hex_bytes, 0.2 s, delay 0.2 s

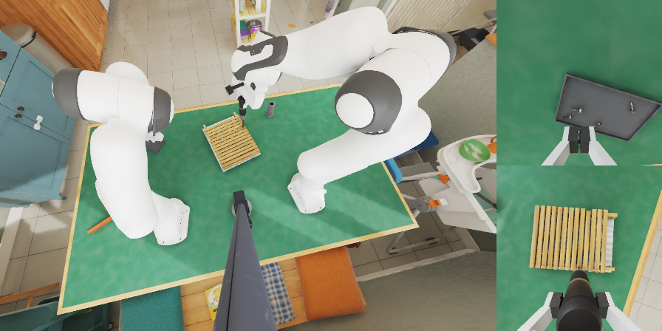R -29 627 573, -35 91 -21, -52 0 86, 36. L -554 827 475, 8 100 3, -99 8 13, 2. Camera 887, 0 93 36, 100 0 0

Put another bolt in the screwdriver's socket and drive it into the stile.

7FF800800800800800FFF6DE5F882D93974B938F1F
